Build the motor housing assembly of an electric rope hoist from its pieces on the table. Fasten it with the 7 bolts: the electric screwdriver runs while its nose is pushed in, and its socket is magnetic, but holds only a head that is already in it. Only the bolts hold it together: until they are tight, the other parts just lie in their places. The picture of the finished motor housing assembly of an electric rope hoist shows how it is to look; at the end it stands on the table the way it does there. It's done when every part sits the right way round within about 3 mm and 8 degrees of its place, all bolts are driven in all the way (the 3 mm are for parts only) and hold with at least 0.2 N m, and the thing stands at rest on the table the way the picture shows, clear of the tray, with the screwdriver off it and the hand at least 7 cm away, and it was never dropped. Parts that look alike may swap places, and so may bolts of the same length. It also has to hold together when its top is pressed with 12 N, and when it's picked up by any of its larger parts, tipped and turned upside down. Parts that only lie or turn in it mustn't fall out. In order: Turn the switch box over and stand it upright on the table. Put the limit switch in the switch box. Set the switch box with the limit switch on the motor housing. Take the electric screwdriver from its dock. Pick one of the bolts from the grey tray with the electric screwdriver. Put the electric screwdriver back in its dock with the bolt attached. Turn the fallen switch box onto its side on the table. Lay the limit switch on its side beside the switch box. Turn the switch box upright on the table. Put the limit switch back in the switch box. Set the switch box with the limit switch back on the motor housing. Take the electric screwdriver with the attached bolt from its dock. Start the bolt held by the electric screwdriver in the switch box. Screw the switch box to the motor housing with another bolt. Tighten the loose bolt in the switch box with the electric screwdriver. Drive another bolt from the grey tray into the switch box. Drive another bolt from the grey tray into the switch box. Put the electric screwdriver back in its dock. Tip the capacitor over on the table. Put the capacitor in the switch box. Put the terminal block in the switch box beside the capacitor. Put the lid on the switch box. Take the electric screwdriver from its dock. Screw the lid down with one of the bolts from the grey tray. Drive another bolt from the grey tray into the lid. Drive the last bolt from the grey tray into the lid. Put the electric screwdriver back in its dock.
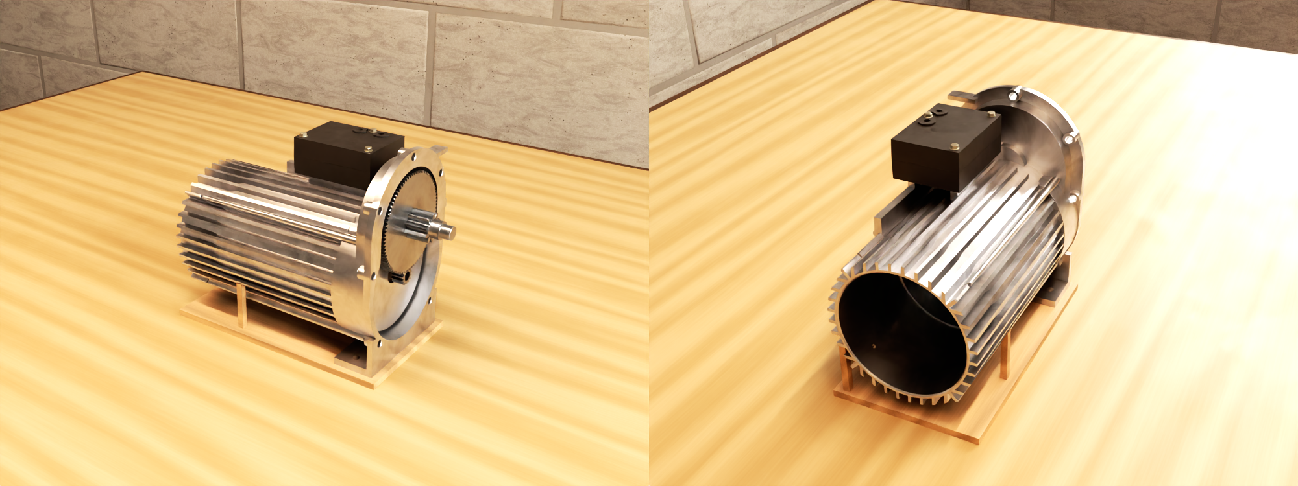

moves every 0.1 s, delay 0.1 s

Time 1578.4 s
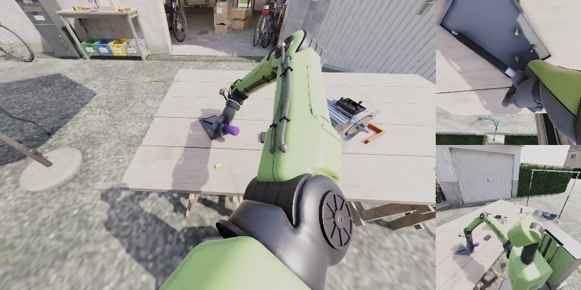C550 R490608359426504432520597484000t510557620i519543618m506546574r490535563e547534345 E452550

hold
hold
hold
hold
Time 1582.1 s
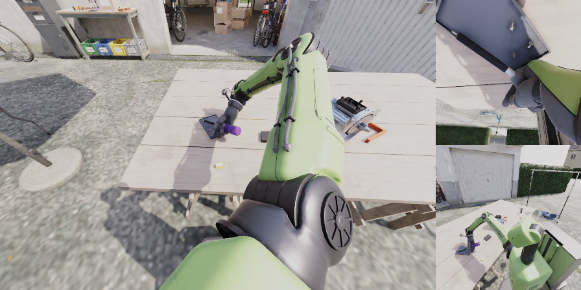C550 R491606358425499433516597480000t509557620i519543617m506546574r490535563e550535344 E452550

R500482500497501503500
R500490500
hold
Rt511526485
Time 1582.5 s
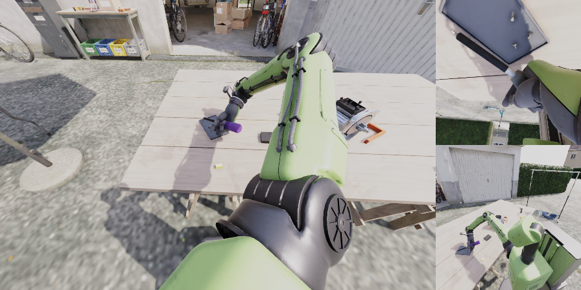C550 R491601358425494435513596476000t509557620i519543617m506546574r490535563e553535343 E452550

hold
hold
hold
hold
hold
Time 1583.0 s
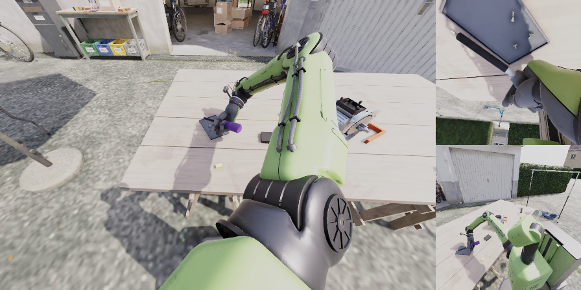C550 R491601358425494435512596476000t509557620i519543617m506546574r490535563e553535343 E452550

hold
hold
hold
hold
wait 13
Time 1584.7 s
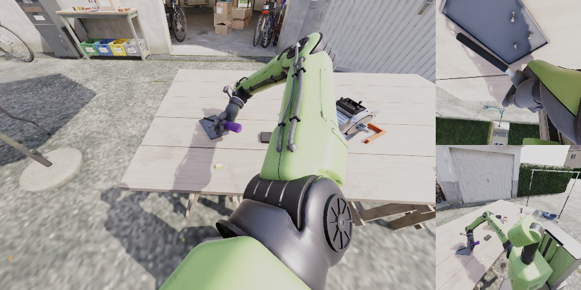C550 R491601358425494435512596476000t509557620i519543617m506546574r490535563e553535343 E452550

hold
hold
R499495501
R499487501e500490500
R499480500e500481500
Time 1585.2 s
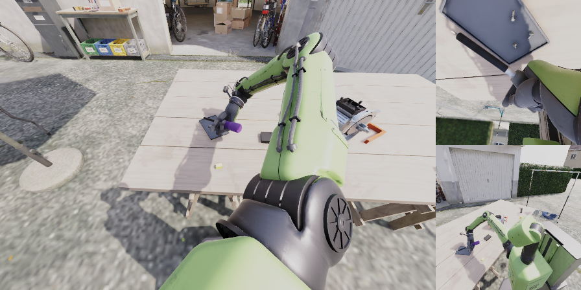C550 R491601358425493435512596476000t509557620i519543617m506546574r490535563e553535343 E452550

R499478499e500478500
R500482499e500482500
R500490500
hold
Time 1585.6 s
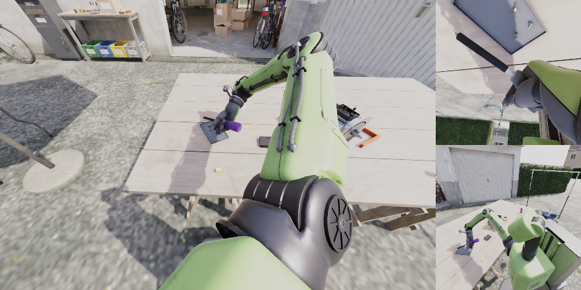C550 R491600358425493435512596476000t509557620i519543617m506546574r490535563e553535343 E452550

hold
hold
hold
hold
B500500499
